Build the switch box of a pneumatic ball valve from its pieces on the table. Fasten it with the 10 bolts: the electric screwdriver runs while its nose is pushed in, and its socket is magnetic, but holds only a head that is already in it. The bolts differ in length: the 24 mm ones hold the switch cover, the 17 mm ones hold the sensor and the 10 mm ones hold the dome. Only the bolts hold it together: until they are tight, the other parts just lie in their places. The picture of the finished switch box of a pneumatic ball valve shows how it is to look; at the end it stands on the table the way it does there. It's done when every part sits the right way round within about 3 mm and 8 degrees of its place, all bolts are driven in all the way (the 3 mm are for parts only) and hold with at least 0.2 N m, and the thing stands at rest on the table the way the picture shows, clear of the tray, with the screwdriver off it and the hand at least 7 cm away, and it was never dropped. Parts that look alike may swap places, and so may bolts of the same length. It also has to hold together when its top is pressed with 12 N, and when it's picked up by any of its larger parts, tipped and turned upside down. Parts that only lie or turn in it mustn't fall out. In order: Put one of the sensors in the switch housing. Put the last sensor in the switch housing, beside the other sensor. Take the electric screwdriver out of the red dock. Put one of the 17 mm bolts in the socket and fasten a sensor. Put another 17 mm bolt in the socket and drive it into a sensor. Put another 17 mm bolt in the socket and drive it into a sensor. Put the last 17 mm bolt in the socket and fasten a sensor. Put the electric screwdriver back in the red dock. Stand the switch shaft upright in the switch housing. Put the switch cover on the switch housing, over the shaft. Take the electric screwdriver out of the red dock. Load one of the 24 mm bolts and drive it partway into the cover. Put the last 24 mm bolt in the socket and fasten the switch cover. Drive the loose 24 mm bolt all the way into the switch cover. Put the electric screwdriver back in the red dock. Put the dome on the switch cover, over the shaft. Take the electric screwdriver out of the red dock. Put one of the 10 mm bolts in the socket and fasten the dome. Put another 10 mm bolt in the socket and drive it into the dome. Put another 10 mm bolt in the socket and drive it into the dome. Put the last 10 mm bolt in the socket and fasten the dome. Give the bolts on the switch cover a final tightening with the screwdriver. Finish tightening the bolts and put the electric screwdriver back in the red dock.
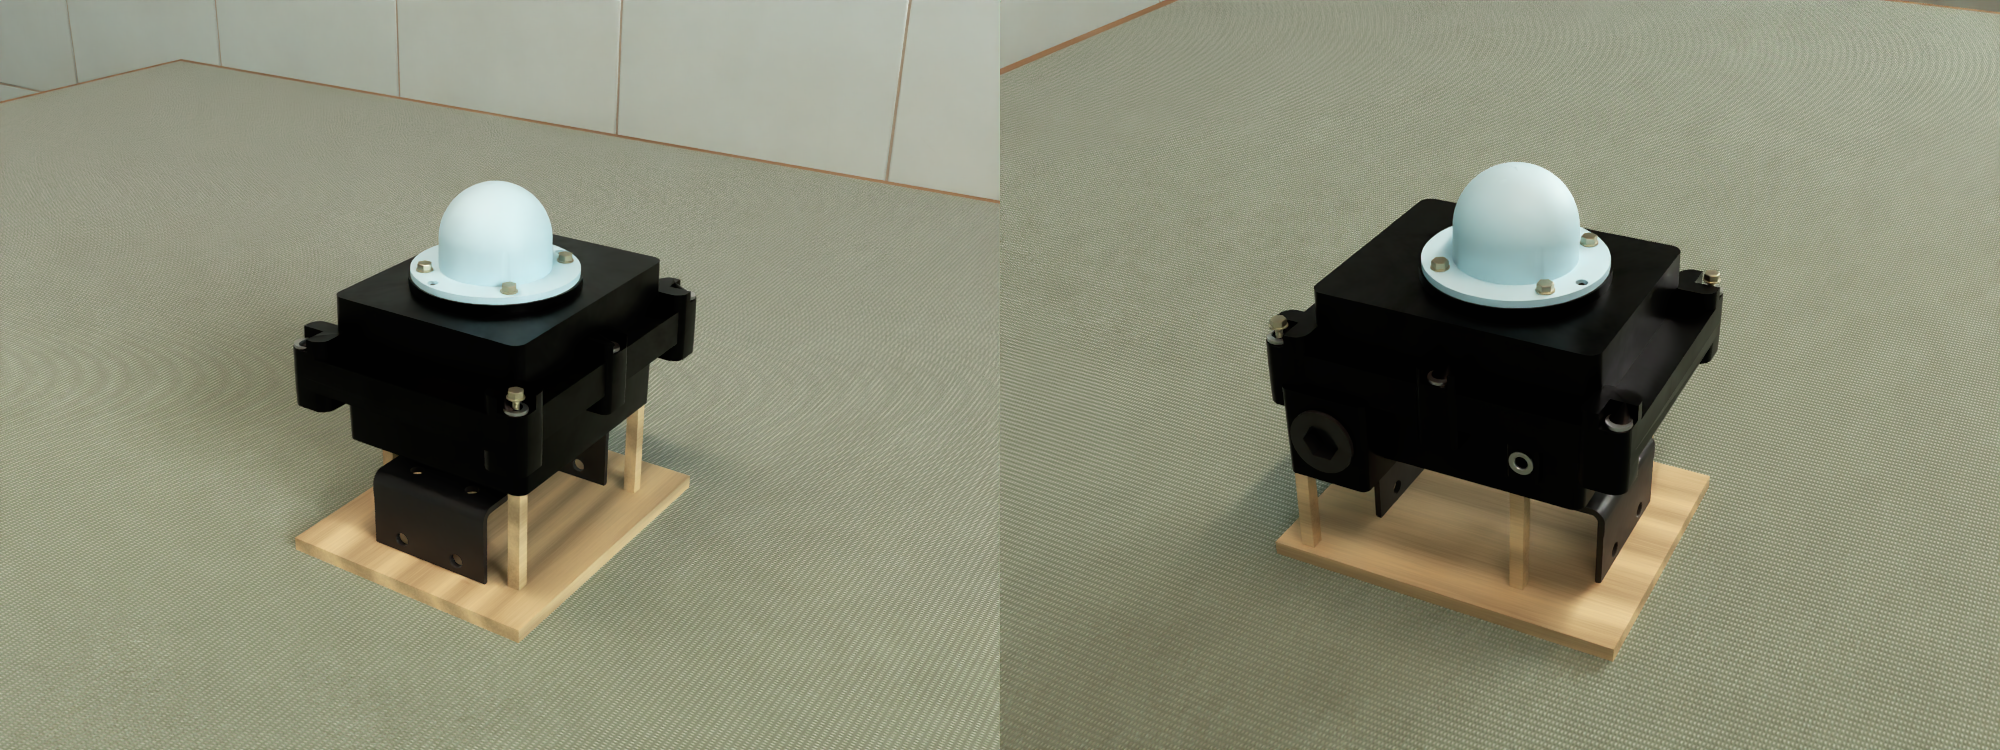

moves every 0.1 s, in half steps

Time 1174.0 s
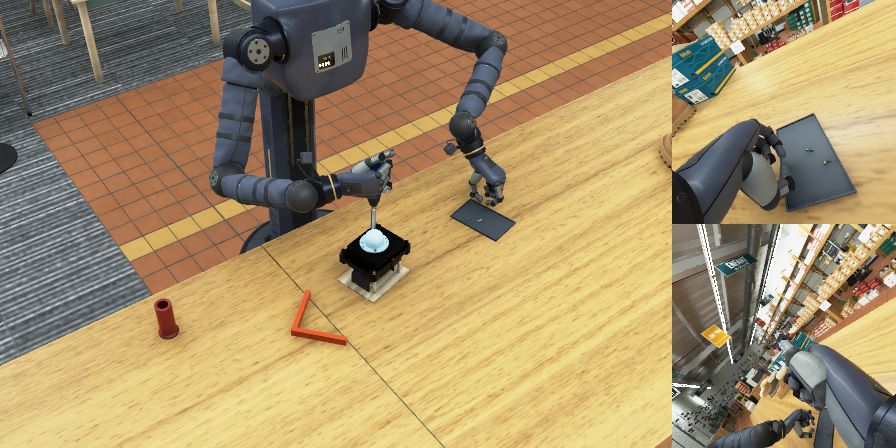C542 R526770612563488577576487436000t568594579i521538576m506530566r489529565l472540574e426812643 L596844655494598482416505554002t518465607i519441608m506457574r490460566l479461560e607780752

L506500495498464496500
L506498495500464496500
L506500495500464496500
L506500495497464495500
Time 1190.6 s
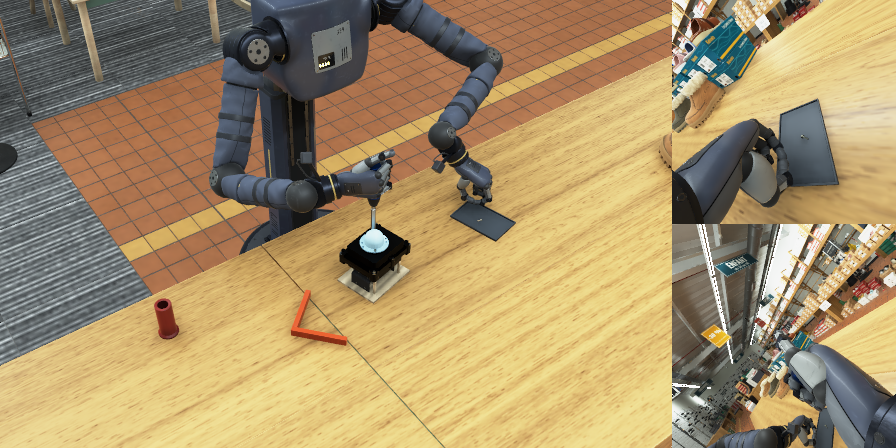C542 R526770612563488577576487436000t568594579i521538576m506530566r489529565l472540574e426812643 L590847657503600499406504535000t518460606i519447607m506456566r490458559l478460554e602785738

L502524504
L498514501
hold
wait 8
L500502500
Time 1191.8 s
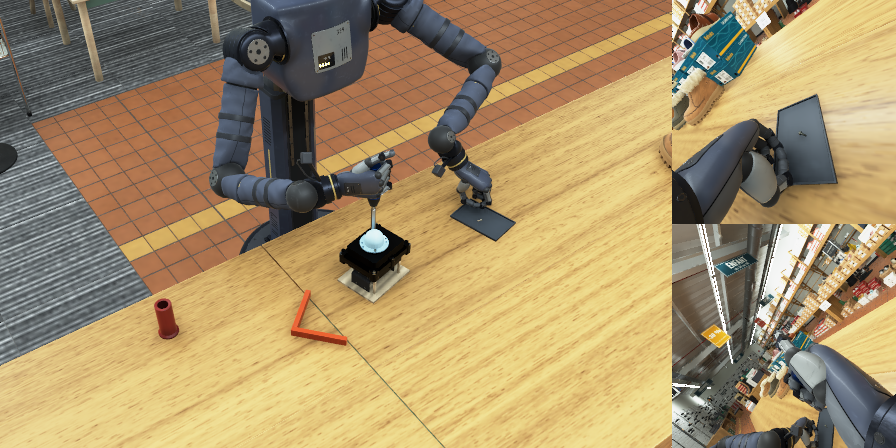C542 R526770612563488577576487436000t568594579i521538576m506530566r489529565l472540574e426812643 L590849658503600499406503535000t518460606i519447607m506456566r490458559l478460554e601786738

L499506498
L499510498
L499512498
Lt500499500i500501500
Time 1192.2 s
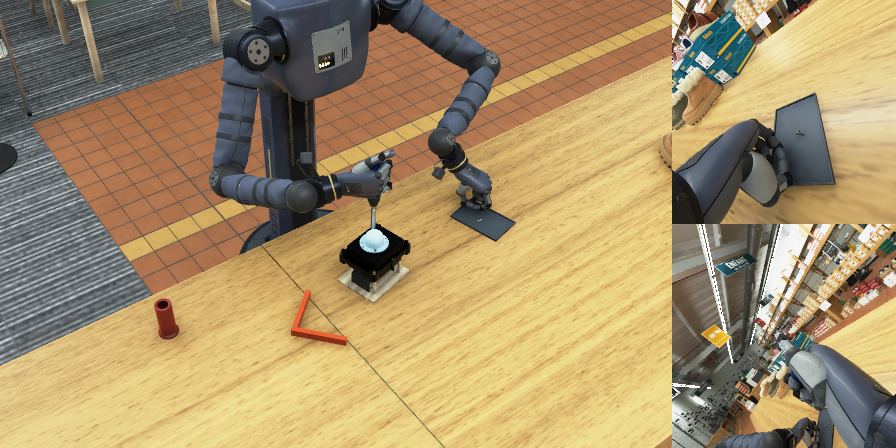C542 R526770612563488577576487436000t568594579i521538576m506530566r489529565l472540574e426812643 L590851657503600499406503535000t518460606i519447607m506456566r490458559l478460554e600787737

L498504501t500501500i500499500
Lt500502500i500498500
hold
hold
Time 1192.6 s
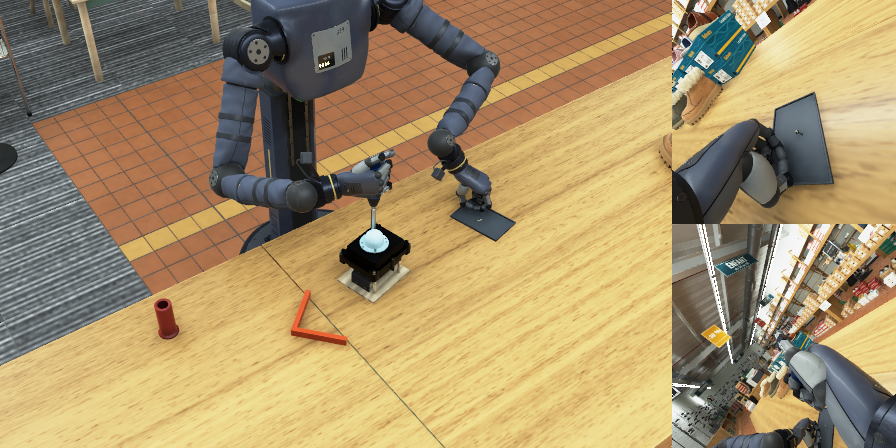C542 R526770612563488577576487436000t568594579i521538576m506530566r489529565l472540574e426812643 L590852657503600499406503535000t518461606i519445607m506456566r490458559l478460554e600787737

hold
Lt500501500
hold
Lt500502500i499499500
hold
Lt500504500i499496500
hold
Lt500504501i499496500
